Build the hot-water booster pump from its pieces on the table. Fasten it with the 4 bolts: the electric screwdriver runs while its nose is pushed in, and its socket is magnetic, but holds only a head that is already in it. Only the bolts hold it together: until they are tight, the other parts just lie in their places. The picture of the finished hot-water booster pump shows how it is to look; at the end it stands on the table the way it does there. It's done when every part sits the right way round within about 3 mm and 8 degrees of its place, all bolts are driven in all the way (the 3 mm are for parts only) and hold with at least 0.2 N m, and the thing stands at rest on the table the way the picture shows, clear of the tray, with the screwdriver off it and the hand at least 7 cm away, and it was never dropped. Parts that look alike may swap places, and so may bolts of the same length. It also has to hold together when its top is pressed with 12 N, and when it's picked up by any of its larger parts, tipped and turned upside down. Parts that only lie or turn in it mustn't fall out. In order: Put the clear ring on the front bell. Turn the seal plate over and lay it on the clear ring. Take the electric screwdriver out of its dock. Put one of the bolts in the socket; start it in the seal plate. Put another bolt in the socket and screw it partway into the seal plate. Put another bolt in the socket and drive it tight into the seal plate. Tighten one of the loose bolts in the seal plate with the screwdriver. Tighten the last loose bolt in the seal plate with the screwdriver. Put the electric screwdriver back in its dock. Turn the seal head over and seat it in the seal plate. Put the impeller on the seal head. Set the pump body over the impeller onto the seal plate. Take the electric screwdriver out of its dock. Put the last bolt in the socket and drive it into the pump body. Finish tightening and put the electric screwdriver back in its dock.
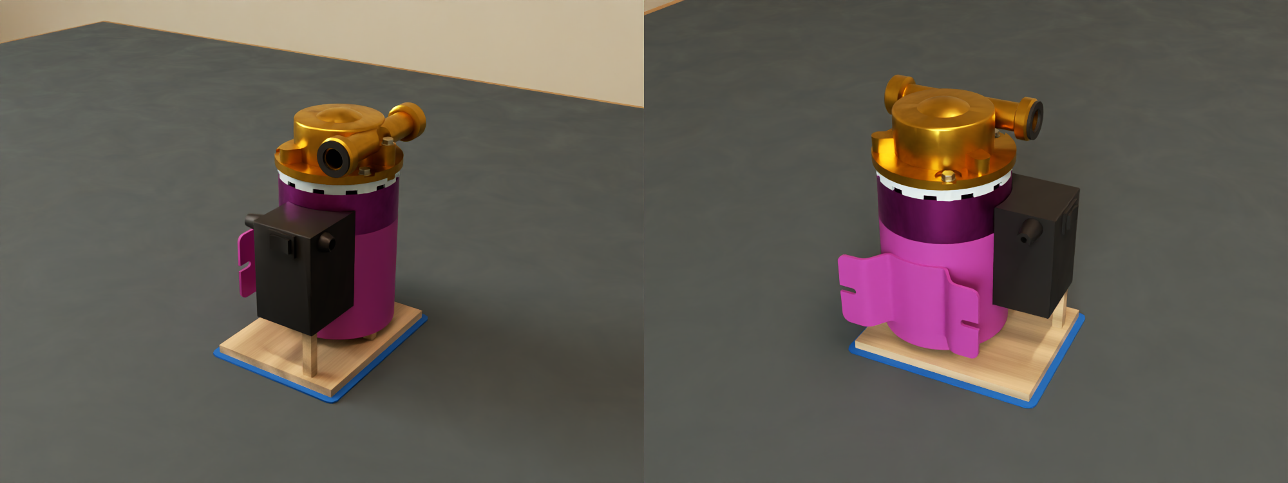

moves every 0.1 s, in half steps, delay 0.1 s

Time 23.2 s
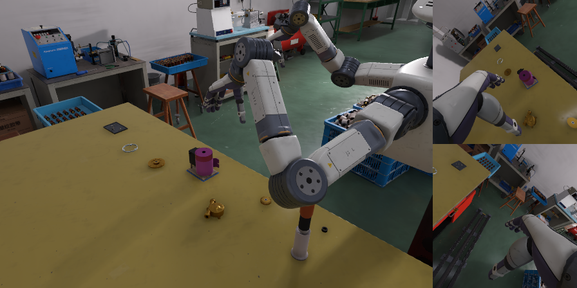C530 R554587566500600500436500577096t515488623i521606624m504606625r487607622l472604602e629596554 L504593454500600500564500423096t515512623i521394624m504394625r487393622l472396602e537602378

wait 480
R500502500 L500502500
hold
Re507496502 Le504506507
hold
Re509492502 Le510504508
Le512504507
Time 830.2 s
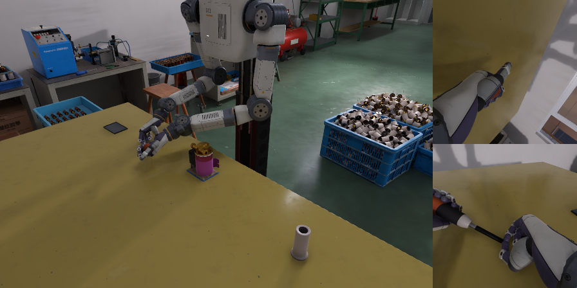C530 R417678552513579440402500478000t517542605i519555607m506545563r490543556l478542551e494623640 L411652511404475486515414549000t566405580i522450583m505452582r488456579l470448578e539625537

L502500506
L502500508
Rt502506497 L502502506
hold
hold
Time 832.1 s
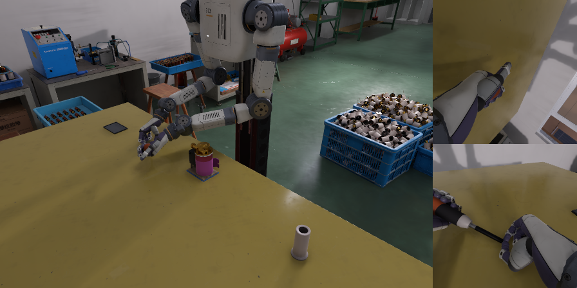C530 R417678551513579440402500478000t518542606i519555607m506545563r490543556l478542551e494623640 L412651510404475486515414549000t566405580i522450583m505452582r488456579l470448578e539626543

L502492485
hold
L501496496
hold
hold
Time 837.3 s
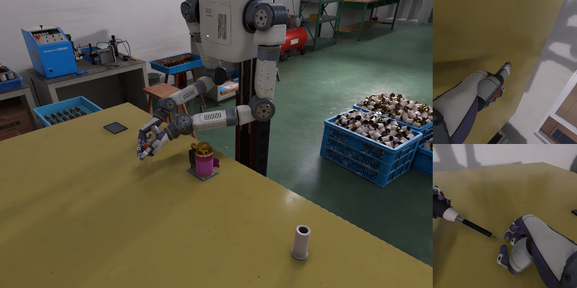C530 R417678551513579440402500478004t517533606i518561607m506543574r490540566l479539559e494623640 L413647505404475486515414549000t566405580i522450583m505452582r488456579l470448578e541626536

hold
hold
hold
hold
hold
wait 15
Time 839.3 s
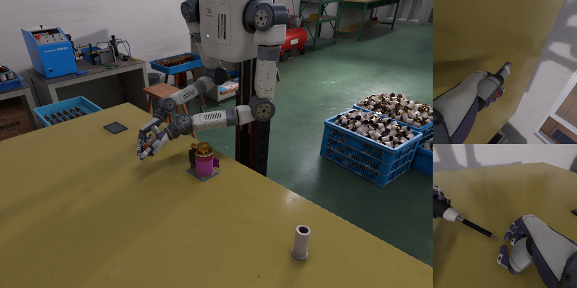C530 R417678551513579440402500478004t517533606i518561607m506543574r490540566l479539559e494623640 L413647505404475486515414549000t566405580i522450583m505452582r488456579l470448578e541626536

hold
hold
hold
hold
hold
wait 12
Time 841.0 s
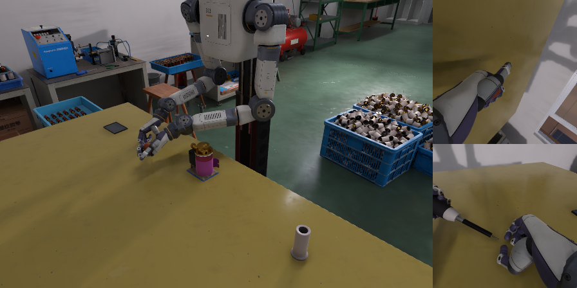C530 R417678551513579440402500478004t517533606i518561607m506543574r490540566l479539559e494623640 L413647505404475486515414549000t566405580i522450583m505452582r488456579l470448578e541626536

hold
hold
hold
hold
hold
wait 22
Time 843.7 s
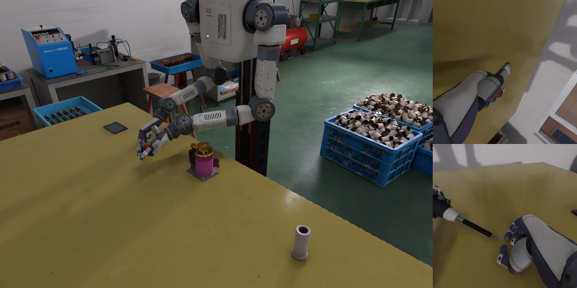C530 R417678551513579440402500478004t517533606i518561607m506543574r490540566l479539559e494623640 L413647505404475486515414549000t566405580i522450583m505452582r488456579l470448578e541626536

hold
hold
hold
hold
hold
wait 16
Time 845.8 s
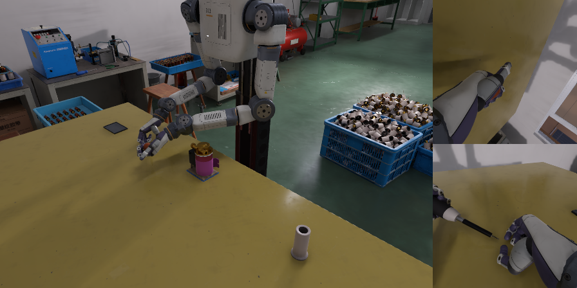C530 R417678551513579440402500478004t517533606i518561607m506543574r490540566l479539559e494623640 L413647505404475486515414549000t566405580i522450583m505452582r488456579l470448578e541626536

hold
hold
hold
hold
hold
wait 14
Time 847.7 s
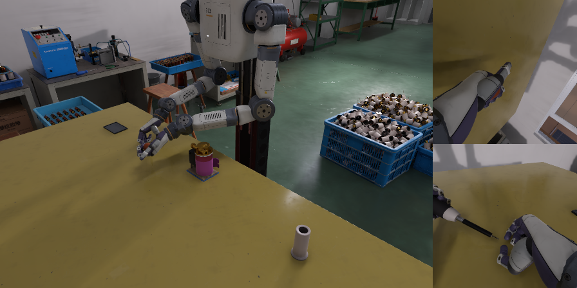C530 R417678551513579440402500478004t517533606i518561607m506543574r490540566l479539559e494623640 L413647505404475486515414549000t566405580i522450583m505452582r488456579l470448578e541626536

hold
hold
hold
hold
hold
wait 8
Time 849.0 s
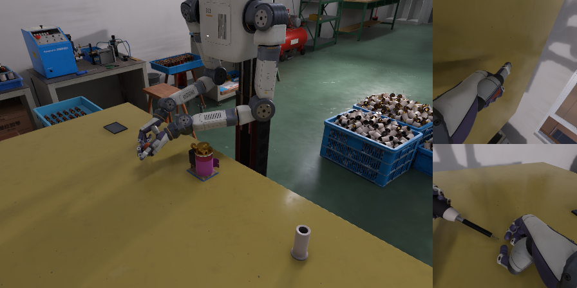C530 R417678551513579440402500478004t517533606i518561607m506543574r490540566l479539559e494623640 L413647505404475486515414549000t566405580i522450583m505452582r488456579l470448578e541626536

hold
hold
hold
hold
hold
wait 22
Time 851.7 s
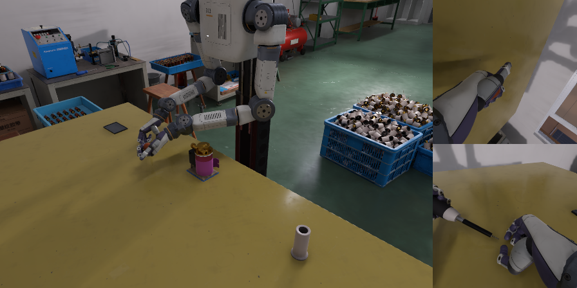C530 R417678551513579440402500478004t517533606i518561607m506543574r490540566l479539559e494623640 L413647505404475486515414549000t566405580i522450583m505452582r488456579l470448578e541626536

hold
hold
hold
hold
hold
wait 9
